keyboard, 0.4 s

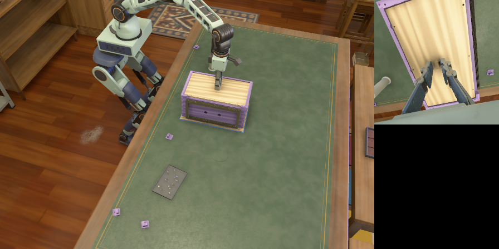R 140 1063 1121, 0 100 0, -26 0 -96, 22. Base. Camera 2000, 0 77 64, 100 1 0

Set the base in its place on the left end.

> r19
